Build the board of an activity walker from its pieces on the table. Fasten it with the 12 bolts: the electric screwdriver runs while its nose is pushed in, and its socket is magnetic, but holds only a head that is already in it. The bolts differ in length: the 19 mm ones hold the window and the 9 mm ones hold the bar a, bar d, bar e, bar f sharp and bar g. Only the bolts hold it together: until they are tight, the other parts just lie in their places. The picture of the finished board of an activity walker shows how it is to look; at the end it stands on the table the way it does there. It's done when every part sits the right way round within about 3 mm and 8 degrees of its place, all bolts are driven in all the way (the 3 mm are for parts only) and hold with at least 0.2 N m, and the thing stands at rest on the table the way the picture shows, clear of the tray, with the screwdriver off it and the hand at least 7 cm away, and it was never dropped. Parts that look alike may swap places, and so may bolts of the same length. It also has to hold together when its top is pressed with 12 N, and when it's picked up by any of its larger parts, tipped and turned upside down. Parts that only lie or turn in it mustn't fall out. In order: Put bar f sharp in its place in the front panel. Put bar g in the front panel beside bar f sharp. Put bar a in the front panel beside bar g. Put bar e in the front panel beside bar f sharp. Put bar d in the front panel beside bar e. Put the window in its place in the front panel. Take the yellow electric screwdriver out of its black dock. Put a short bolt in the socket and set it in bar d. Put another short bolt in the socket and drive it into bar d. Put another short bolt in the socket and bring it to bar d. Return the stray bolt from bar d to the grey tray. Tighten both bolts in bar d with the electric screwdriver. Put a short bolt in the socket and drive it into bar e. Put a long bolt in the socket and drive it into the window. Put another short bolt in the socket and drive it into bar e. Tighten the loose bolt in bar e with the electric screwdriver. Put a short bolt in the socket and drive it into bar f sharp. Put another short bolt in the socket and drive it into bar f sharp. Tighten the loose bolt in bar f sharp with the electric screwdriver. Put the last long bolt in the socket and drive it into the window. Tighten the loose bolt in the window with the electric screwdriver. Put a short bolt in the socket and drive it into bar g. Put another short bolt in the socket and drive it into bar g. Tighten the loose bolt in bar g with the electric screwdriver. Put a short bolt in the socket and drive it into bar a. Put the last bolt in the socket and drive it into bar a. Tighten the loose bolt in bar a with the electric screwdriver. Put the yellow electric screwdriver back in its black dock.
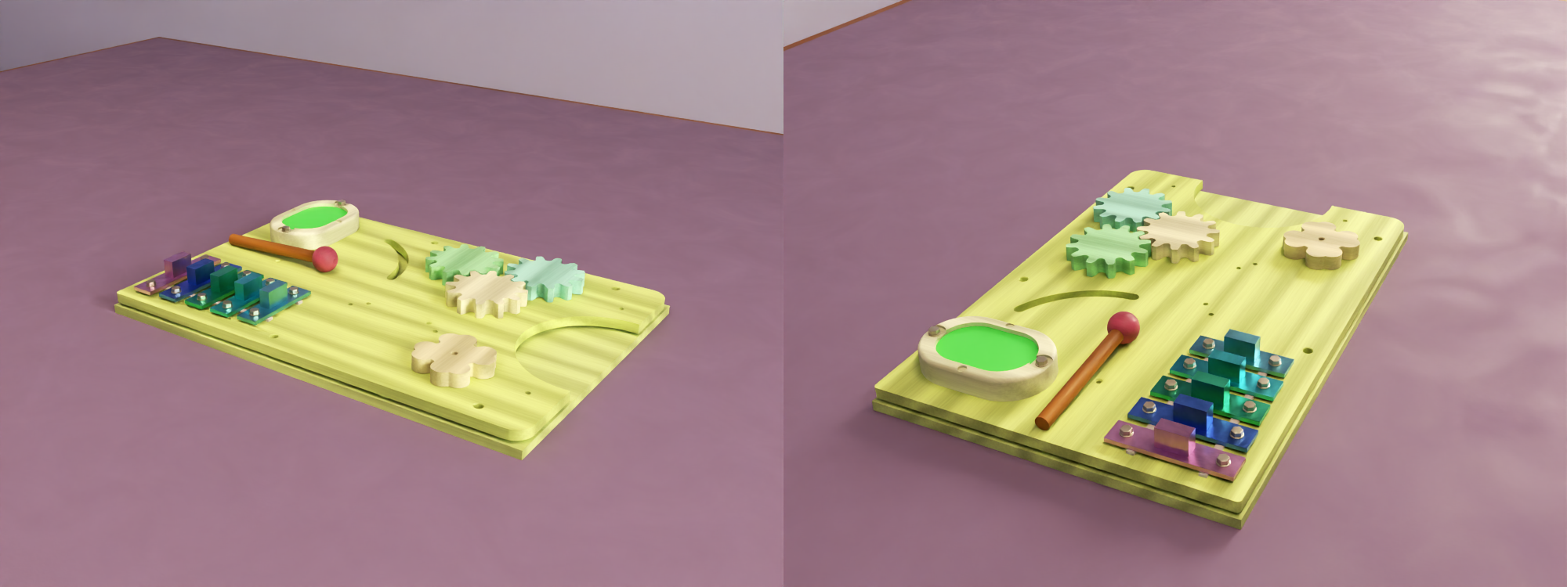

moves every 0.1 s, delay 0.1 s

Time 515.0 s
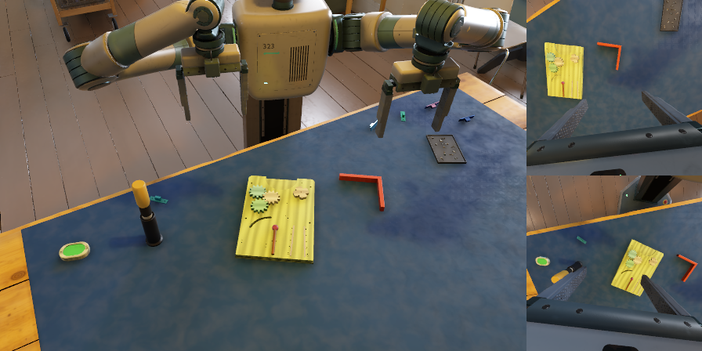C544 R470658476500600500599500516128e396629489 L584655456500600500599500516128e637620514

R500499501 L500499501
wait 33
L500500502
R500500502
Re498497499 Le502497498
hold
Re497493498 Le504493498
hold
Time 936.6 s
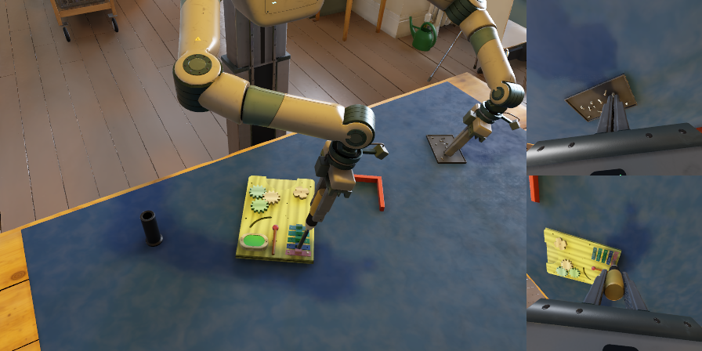C544 R530695428482598501504502400034e465618454 L657740533466593510471500404002e662641602

R494502501499500483500
R497505501
R499504501
R500503501
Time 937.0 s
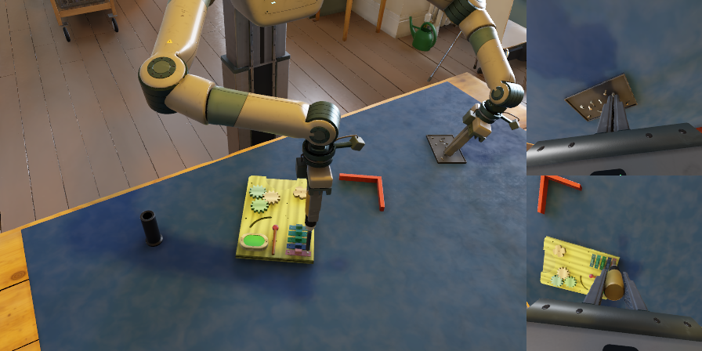C544 R528696428501600500504500400034e447621455 L656740533466593510471500404002e662641602

R499501501
R499501501
R499501501
R499501501
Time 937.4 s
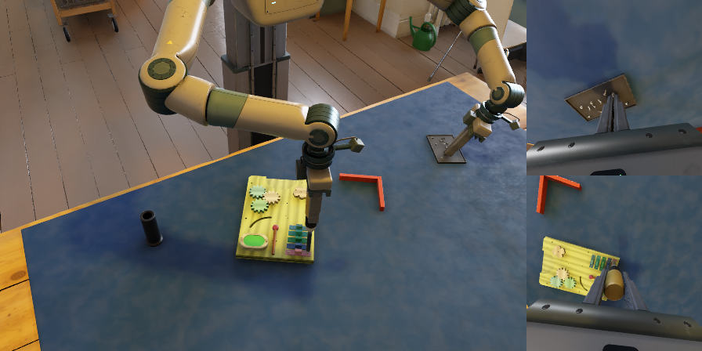C544 R528697428501600500504500400034e447621455 L657740533466593510471500404002e662641602

R499501501
hold
hold
R499499501
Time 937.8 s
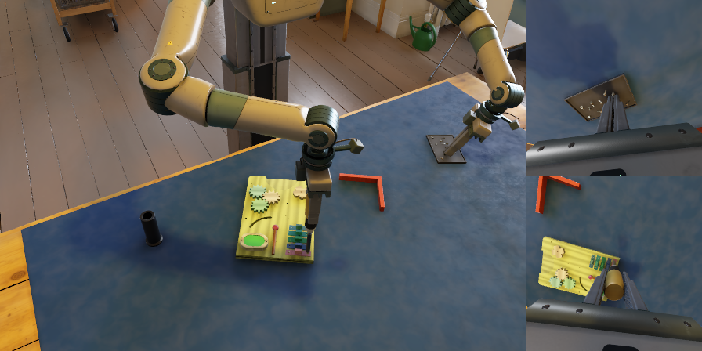C544 R528698428501600500504500400034e447622456 L657740533466593510471500404002e662641602

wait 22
R500499500
hold
R499500500
hold
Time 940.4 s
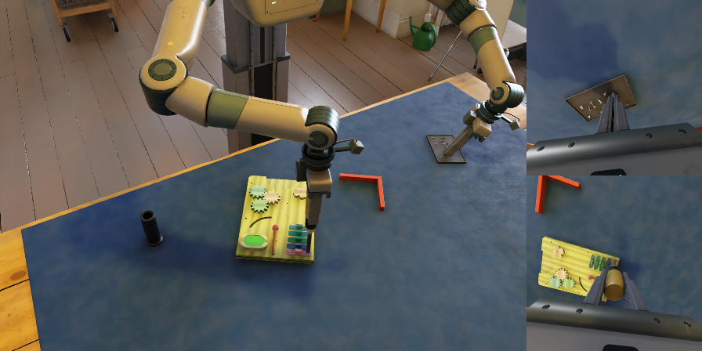C544 R529698428501600500504500400034e447622456 L657740533466593510471500404002e662641602

R499500501
hold
hold
hold
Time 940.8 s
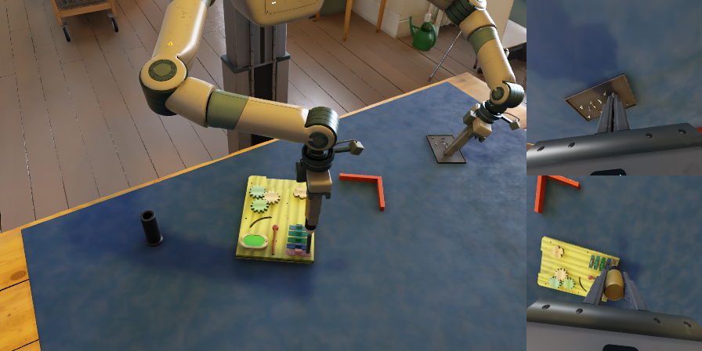C544 R529699428501600500504500400034e447622456 L657740533466593510471500404002e662641602

hold
R499499501
hold
R500499501
hold
R500499501
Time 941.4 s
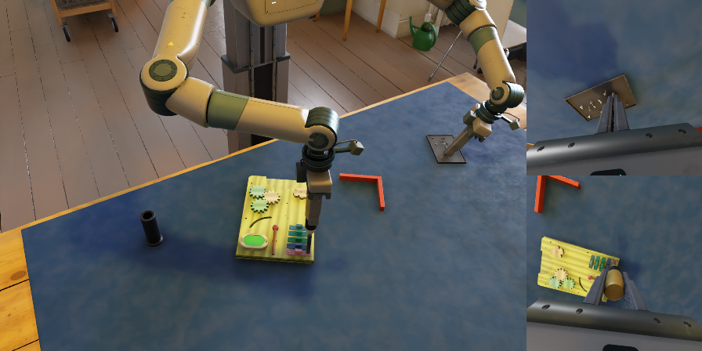C544 R529699428501600500504500400034e447622456 L657740533466593510471500404002e662641602

R499500501
hold
R499501501
R499498501
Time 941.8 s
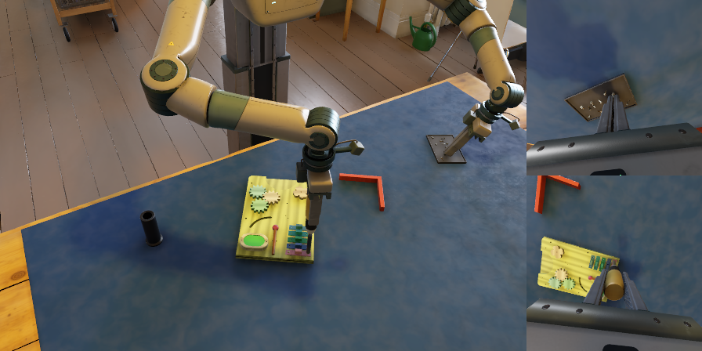C544 R529699428501600500504500400034e448622456 L657740533466593510471500404002e662641602

hold
hold
hold
hold
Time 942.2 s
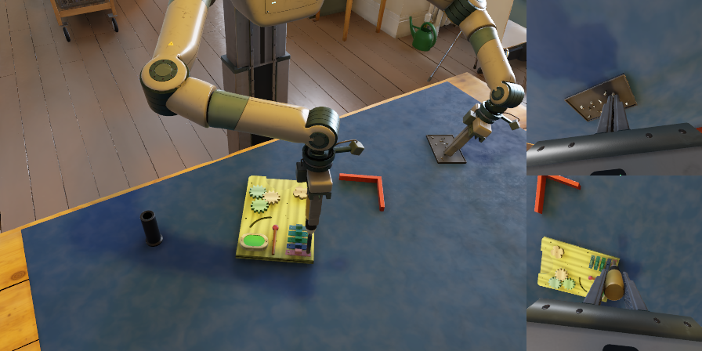C544 R529699428501600500504500400034e447622456 L657740533466593511471500404002e662641602

hold
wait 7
R498501501
R498504501
R498506501
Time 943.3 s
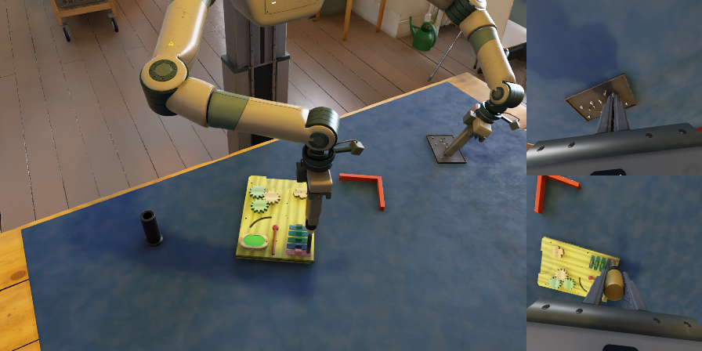C544 R529699428501600500504500400034e447622456 L657740533466593510471500404002e662641602

R498507501
hold
R499505501500500500500
hold
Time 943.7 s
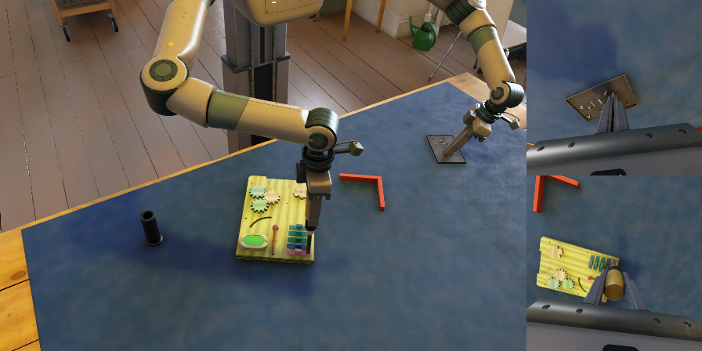C544 R528700428501600500504500400034e447623456 L657740533466593510471500404002e662641602

R499503502
R499504502
hold
R499505501
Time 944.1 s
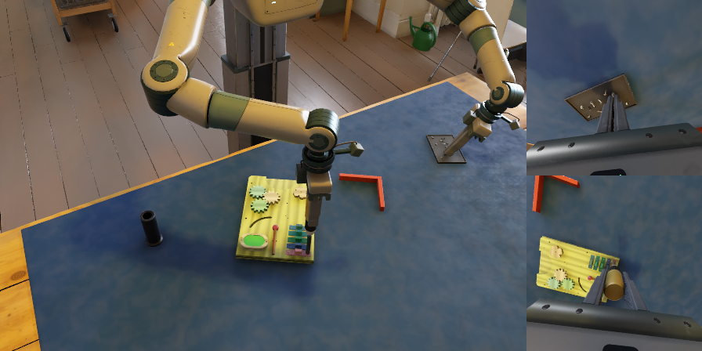C544 R529700428501600499504499400034e448623456 L657740533466593510471500404002e662641602

hold
hold
R499505502
hold
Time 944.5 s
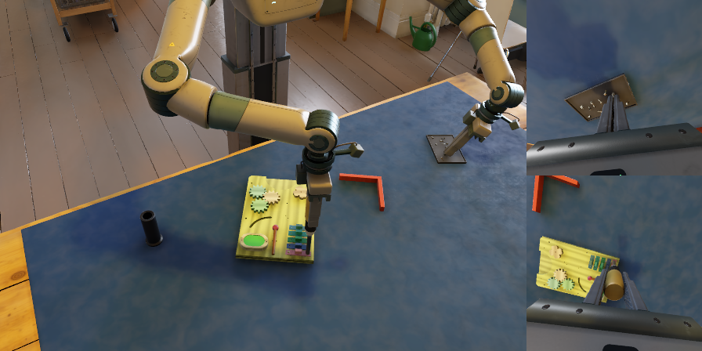C544 R529701428500600500504500400034e448623456 L657740533466593510471500404002e662641602

hold
hold
R499505501
hold
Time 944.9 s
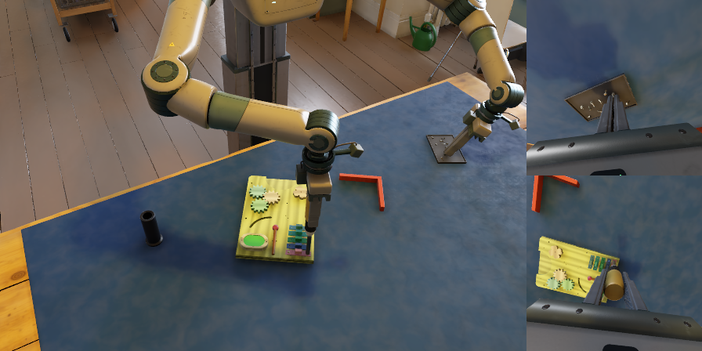C544 R529701428501600500504500400034e448623456 L657740533466593510471500404002e662641602

hold
hold
hold
R499505501
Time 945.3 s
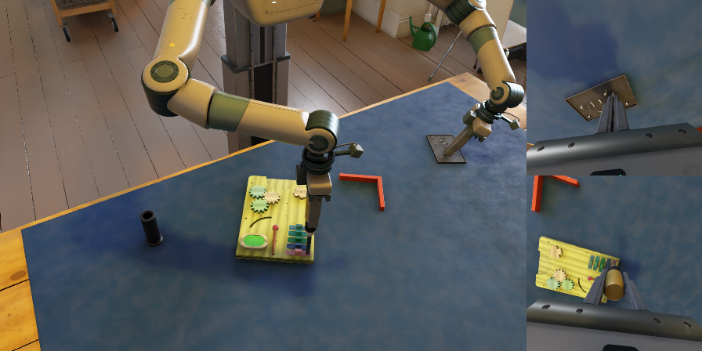C544 R529701428501600500504500400034e448623456 L657740533466593510471500404002e662641602

hold
hold
hold
hold
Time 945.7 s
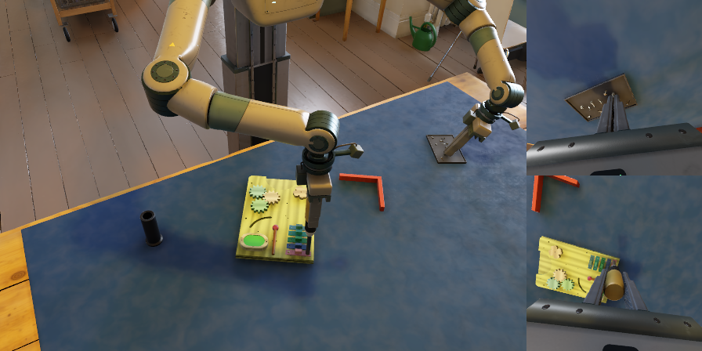C544 R529701428501600500504500400034e448623456 L657740533466593510471500404002e662641602

hold
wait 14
Re501515505
hold
hold
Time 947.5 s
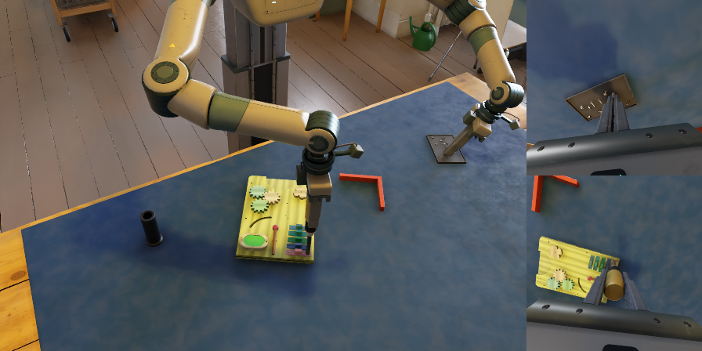C544 R529701428501600500504500400034e448624456 L657740533466593510471500404002e662641602

hold
hold
hold
hold
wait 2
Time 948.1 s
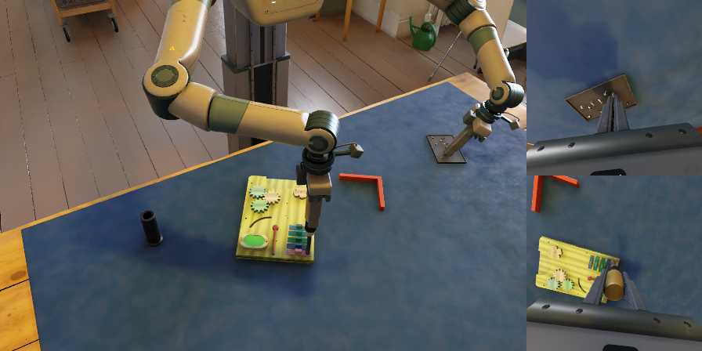C544 R529701428501600500504500400034e448626457 L657740533466593510471500404002e662641602

hold
hold
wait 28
R498502501501500499500
R496500499501500498500
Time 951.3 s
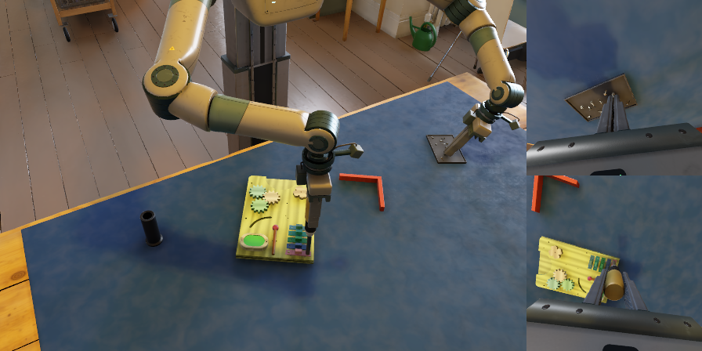C544 R529701428501600500504500400034e448626457 L657740533466593510471500404002e662641602

R494498497503500496500
R492499495505500495500
R490500492507500493500
R488502490509500492500
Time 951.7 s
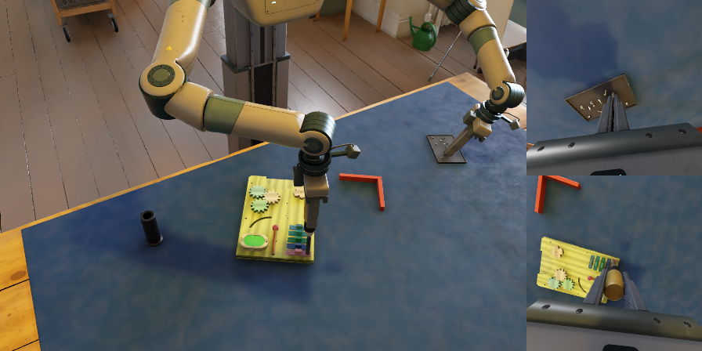C544 R527701427504600503504503400034e446626457 L657740533466593510471500404002e662641602

R487503489510500491500
R487504489510500491500
R487505489510500490500
R487506489511500490500
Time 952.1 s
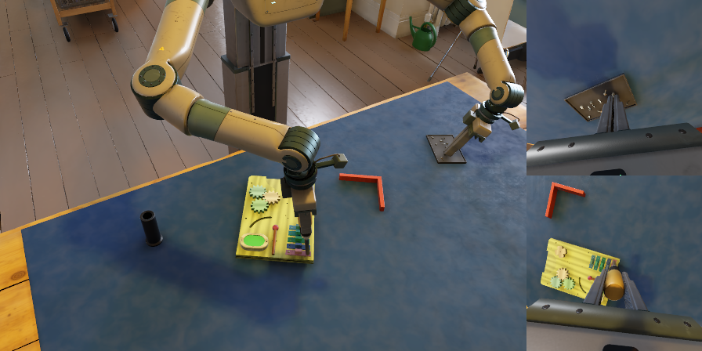C544 R524701423514598513504513401034e441627458 L657740533466593510471500404002e662641602

R488507489511500490500
R488508490511500491500
R489507491510500492500
R490506492508499493500
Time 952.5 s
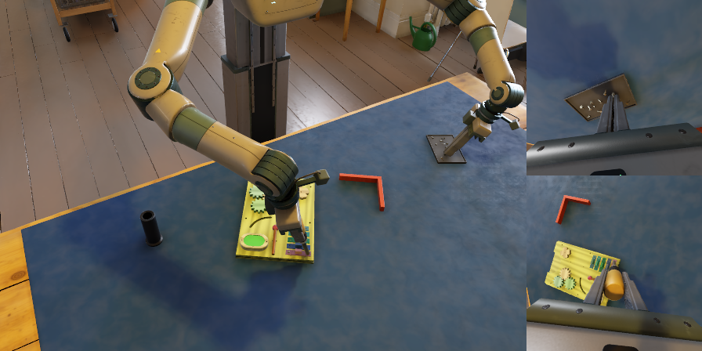C544 R520703419525594525506524403034e440629459 L656740533466593510471500404002e662641602

R492504495506499494500
R495501497504499496500
R497497500503500498500
R498493501
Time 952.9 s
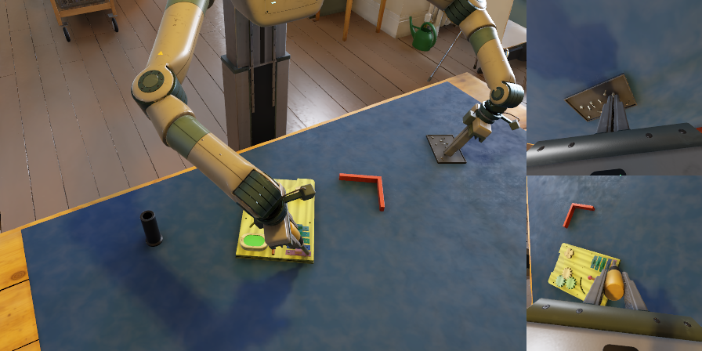C544 R517704416532589533509532406034e441630459 L656740533466593510471500404002e662641602

R499487502 L499494501
R500483502 L498488501
R508480508500500501500 L491479497496504500500
R517478517500499502500 L480473491491510499500
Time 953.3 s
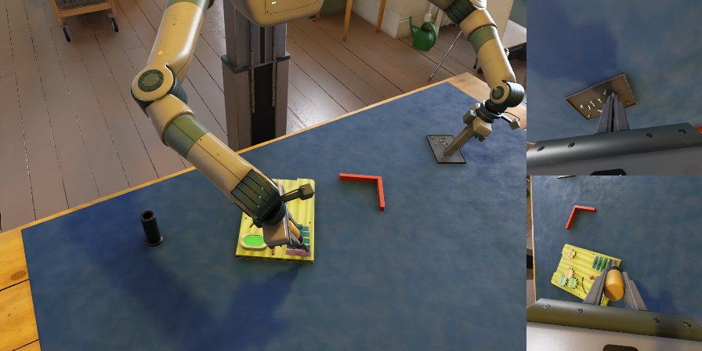C544 R517701416532588534509533406034e441629459 L656739533466593511471500404002e662640603

R530479529500499503500 L467474482484517499500
R539482537500499504500 L455481475479523498500
R545485543500499505500 L447489471476526497500
R548487546501499506500 L442494468475528495500
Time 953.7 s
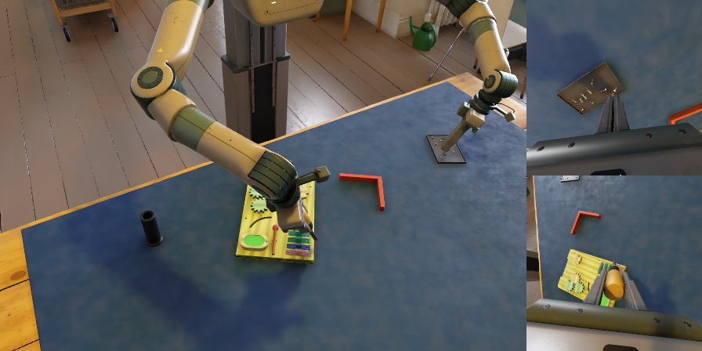C544 R525695423529589534509533406034e442628458 L648731528468595503457488410002e664638607

R549488548501499506500 L440495467474529494500
R549488547500499506500 L440495468474529492500
R549488547500499505500 L440495469475529491500
R550487547500498505500 L441494468475529489500
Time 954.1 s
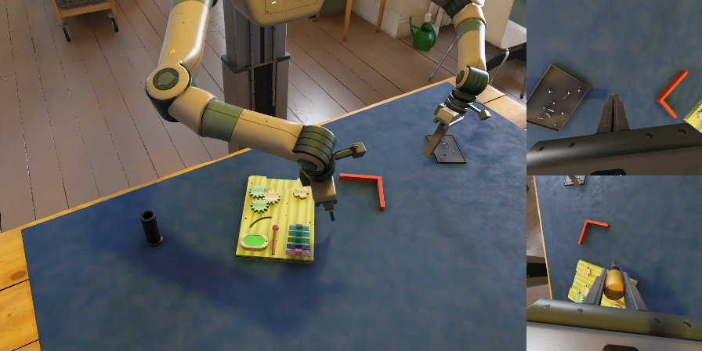C544 R541692437522591534507534406034e451628457 L630730518473595485430470435002e662641609

R550487547500499505500 L441494467476529487500
R550487547500499506500 L440493465476528485500
R549488545500499506500 L440493466477527484500
R548488544500499505500 L440492467477527483500
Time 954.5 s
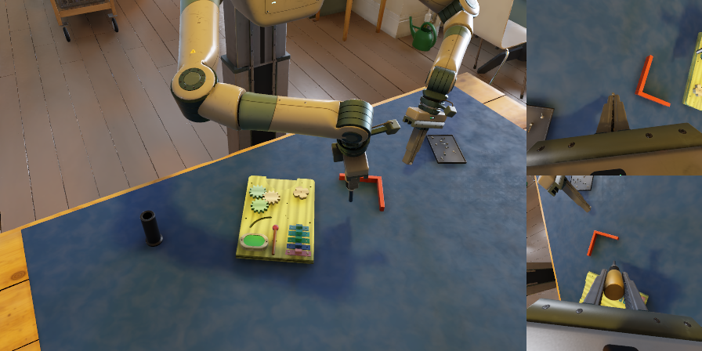C544 R557688452516593534506534406034e465627456 L611728507478592468410468470002e659647605

R543488540500499504500 L441492469479526481500
R536489535500499503500 L444491469480525480500
R525492526 L451492471483521482500
R515495517500500501500 L460493474486517485500
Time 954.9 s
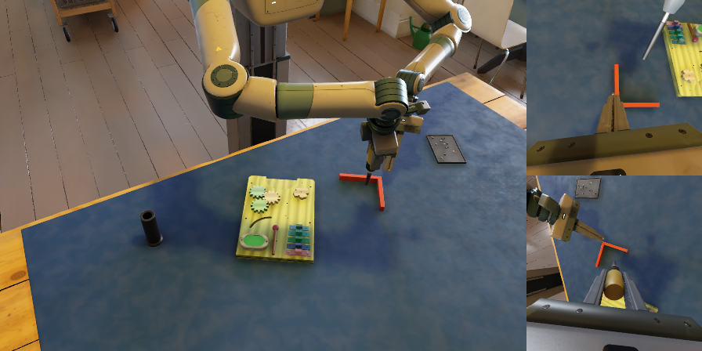C544 R572685465510593534506534406034e481626458 L592726497485586452401484504002e652655597

R507496509 L473494480491511490500
R503497506 L484495487
R502497504 L493496493
R502497504 L496498496499501500500
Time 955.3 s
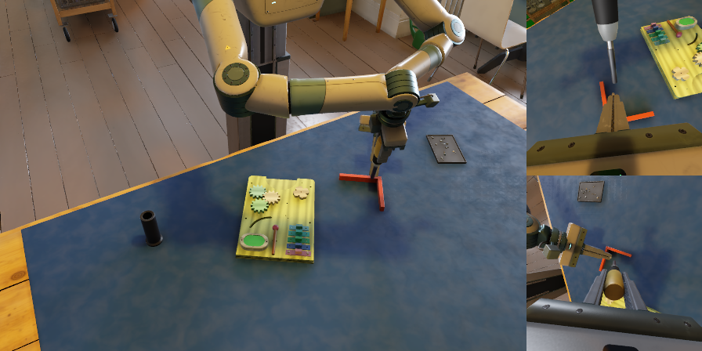C544 R576684469509593534505534406034e486626459 L582724489488582444402500520002e647659590

R502497503 L498498497
L498498498
R501497502 L499498498
L499498498
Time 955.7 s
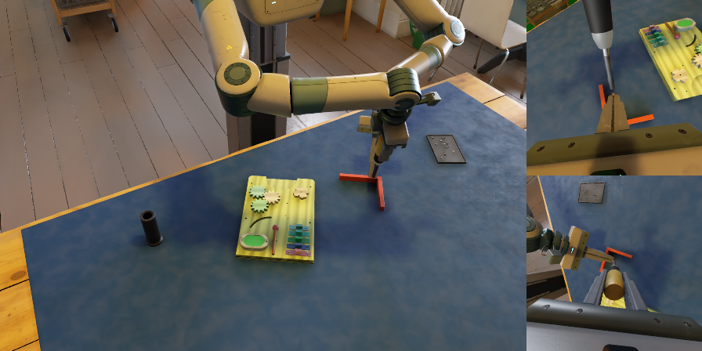C544 R577684470509593534505534406034e486626459 L581724488488581443402500521002e646659589

R501497502 L499498498
R500497503 L499498498
L499497499
R499498502
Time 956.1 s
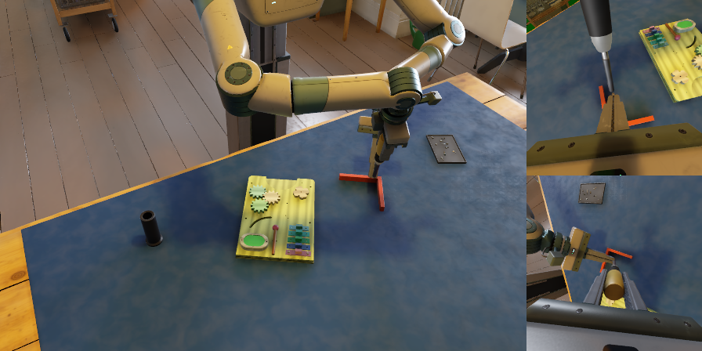C544 R578684471509593534505534406034e487625459 L581724487488581443402500521002e646659588

hold
hold
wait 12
L499498500500500499500
L500496499
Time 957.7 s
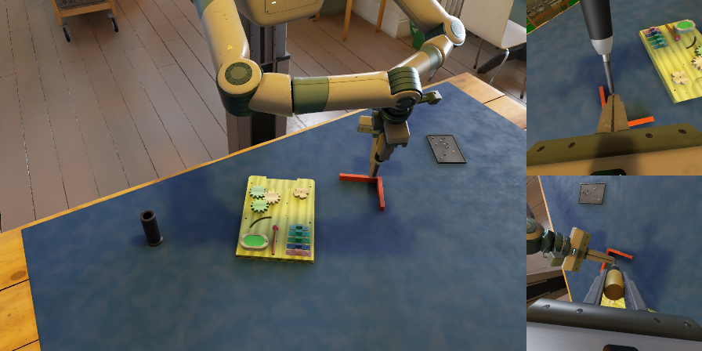C544 R578684471509593534505534406034e487626459 L581723487488581443402500521002e646659588

L500494499499500499500
L500495499
hold
L499497501500500499500
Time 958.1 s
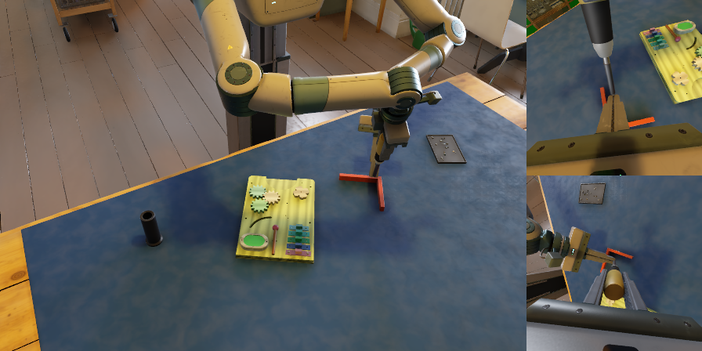C544 R578684471509593534505534406034e487626459 L581722486488581443402501521002e646659587

hold
L498498500
hold
L499498499
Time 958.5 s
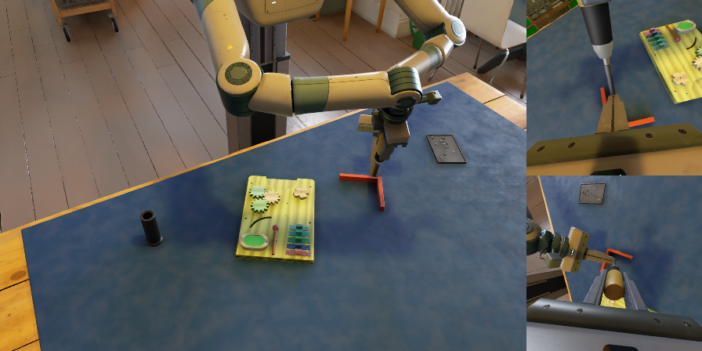C544 R578684471509593534505534406034e487625459 L581722486489581443402501521002e646659587

L500498500
hold
L500498501
L499498502
R499498501500500501500 L498498501
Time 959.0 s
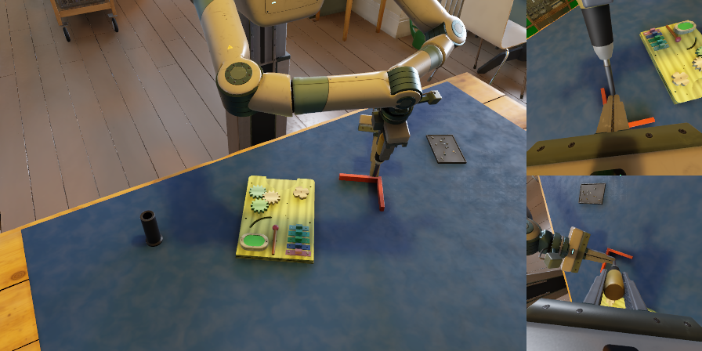C544 R578684471509593534505534406034e487625459 L581721486489581443402501521002e646659587

L498498500
R499499501500506503500
R499499501501514505500
R498499501502522508500 L500497500
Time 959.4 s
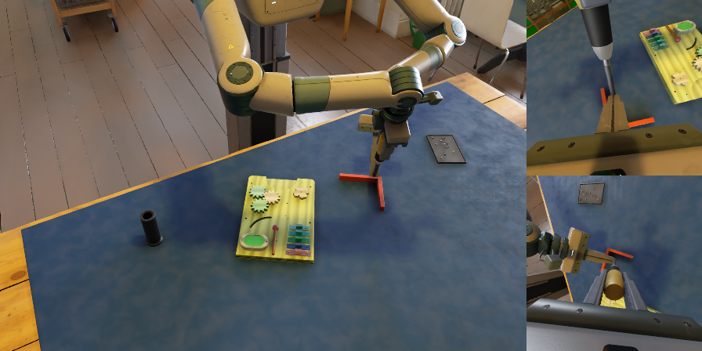C544 R578684471509594534502534406034e487625459 L581721486489581443402501521002e646659586

R498498501502526510500 L499497501
R498498501502527510500
R499499501503527510500
R499499501503527510500
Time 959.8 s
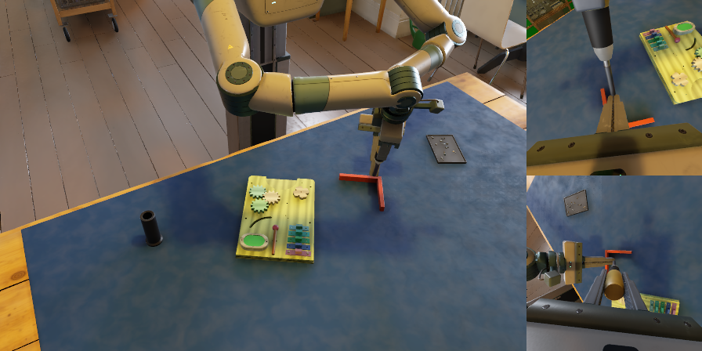C544 R577683471509593534472535411034e487625459 L581721486489581443402501521002e647658586

R499499501502527511500 L499500500
R499498501502527511500 L500499500
R499498501502527511500 L500499500
R499498501503528510500
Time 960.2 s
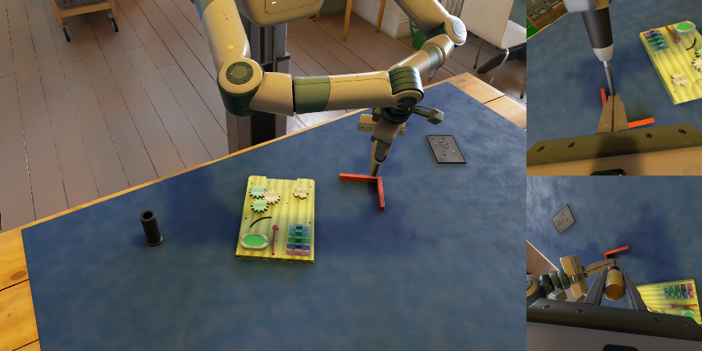C544 R578684471509594534443533425034e487625459 L581721486489581443402501521001e646658586

R498498501503528511500 L499499501
R498498501503527511500
R498498501503527511500
R499499501502527511500
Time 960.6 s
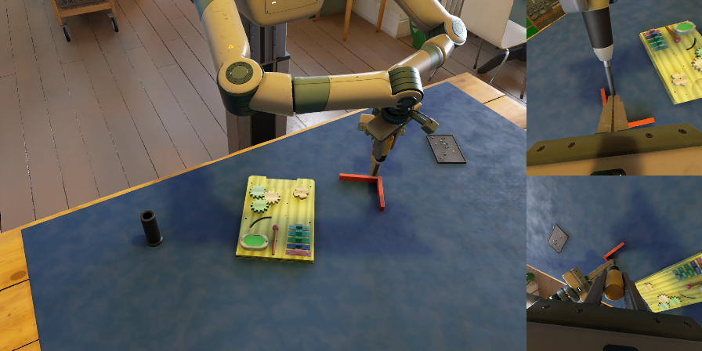C544 R577684471509594534419527447034e487625459 L581721486489581443402501521001e647658586

R499499501502527510500
R499498501502521508500
R498498501
L499499501
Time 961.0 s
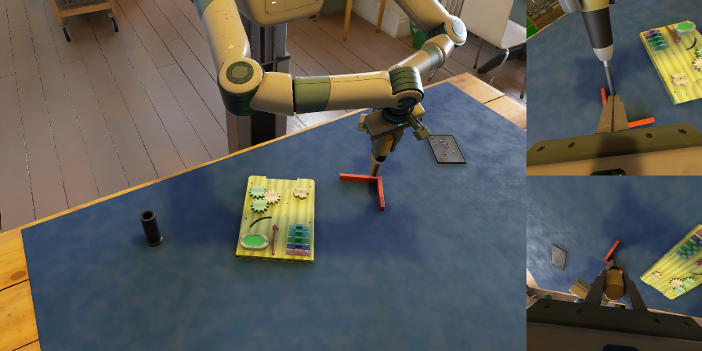C544 R577684471508594534406519472034e487625459 L581721486489581443402501521001e647658586

hold
hold
hold
hold
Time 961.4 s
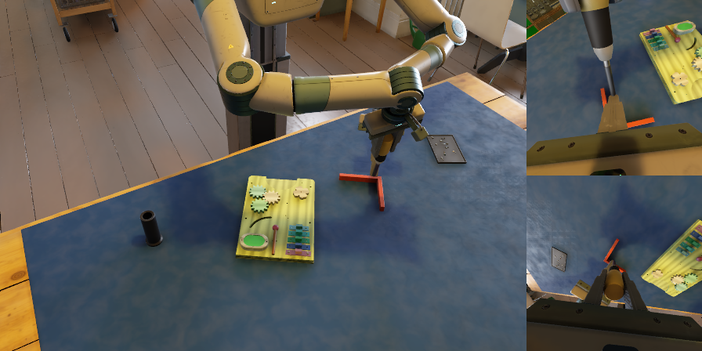C544 R577684471508594534405518475034e487625459 L581721486489581443402501521000e647658586

hold
hold
hold
R499498501
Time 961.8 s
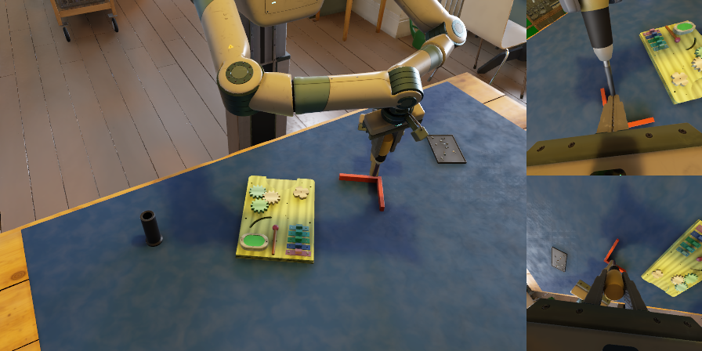C544 R577684471509594534405518475034e487625459 L581721486489581443402501521001e647658586

R499498501500500501500
hold
hold
hold
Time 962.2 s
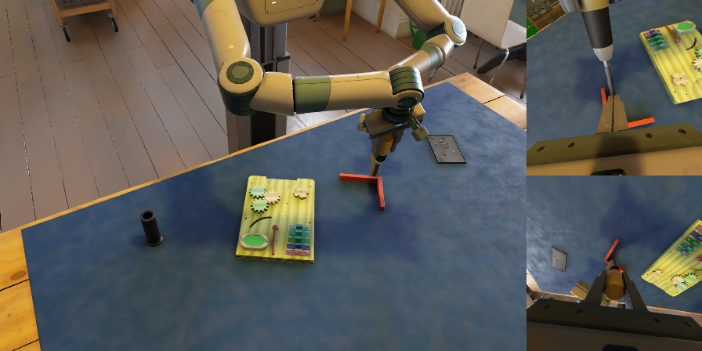C544 R577684471508594534405518475034e488625459 L581721486489581443402501521001e647658587

hold
hold
hold
hold
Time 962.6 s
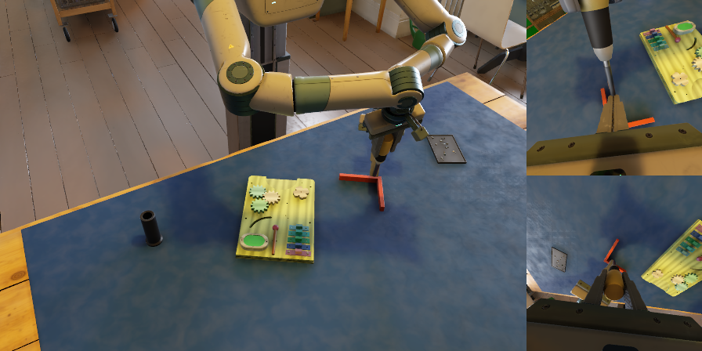C544 R577684471508594534405518475034e487625459 L581721486489581443402501521001e647658586

hold
hold
hold
L499499501500500500500
